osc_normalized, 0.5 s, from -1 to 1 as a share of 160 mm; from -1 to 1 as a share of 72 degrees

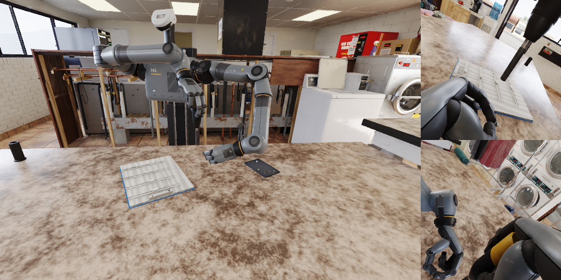R 428 282 1048, 1 4 -100, 70 71 3, 27, tips 17 27 123, 26 70 124, 6 70 124, -14 42 56. L 393 326 854, -55 -69 -47, -81 57 10, 0, tips 17 -38 107, 24 -50 109, 6 -44 70, -13 -41 62. Base. Camera 1150 526 1245, -90 -23 -38, -26 97 2

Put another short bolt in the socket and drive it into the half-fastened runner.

[-0.083, 0.043, -0.120, 0.001, -0.001, 0.017, 0.77, 0.000, 0.000, 0.000, 0.000, 0.000, 0.000, 0.000, 0.000, 0.000, 0.000, 0.000, 0.000, 0.078, -0.179, 0.023, -0.159, 0.340, 0.247, 1.00, 0.000, 0.000, 0.000, 0.000, 0.000, 0.000, 0.000, 0.000, 0.000, 0.000, 0.000, 0.000, 0.000, 0.000, 0.000]
